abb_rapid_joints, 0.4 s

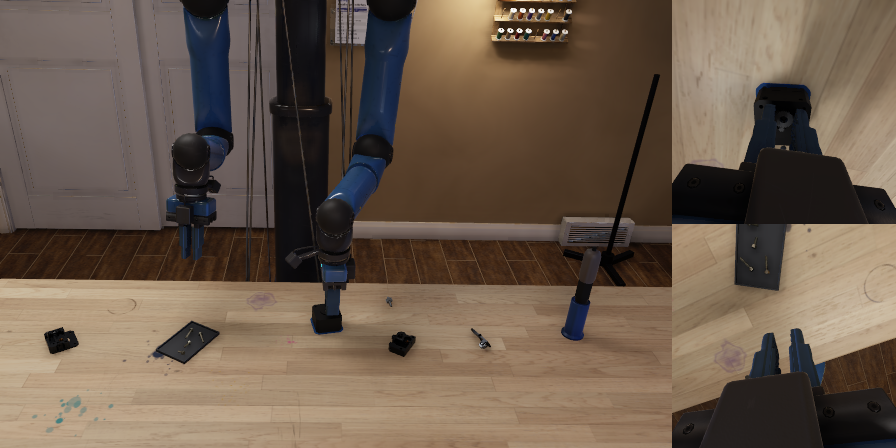R joints -1 -5 119 -3 -102 12, 434 -220 154, 20 -4 -98, -21 -98 0, 15. L joints -18 11 83 0 -94 112, 481 87 51, 0 0 -100, 100 7 0, 19. Torso joints 737. Base. Camera 1616 54 877, -88 3 -48, 2 100 3
T_ROB_R: MoveAbsJ [-0.8,-5.3,119.4,-2.6,-102.4,12.1], vmax, fine, tool0;
T_ROB_R: g_MoveTo 15.3;
T_ROB_L: MoveAbsJ [-17.7,10.7,82.9,0.2,-93.9,111.7], vmax, fine, tool0;
T_ROB_L: g_MoveTo 19.3;
Set_torso [736.9];
Set_base [0.0,0.0,0.0];

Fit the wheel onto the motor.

T_ROB_L: MoveAbsJ [-17.7,10.7,82.7,0.2,-93.8,111.7], vmax, fine, tool0;
T_ROB_L: g_MoveTo 30.3;
